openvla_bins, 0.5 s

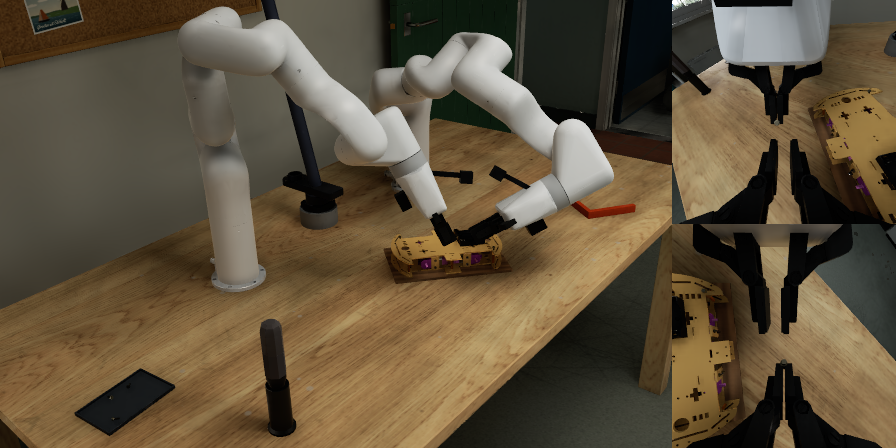R 225 18 1473, 48 86 16, -3 20 -98, 2. L 306 14 1479, -87 48 13, 4 -20 98, 13. Camera 815, -6 -90 -44

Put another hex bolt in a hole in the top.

141 141 136 127 126 128 0 123 131 129 128 128 128 37
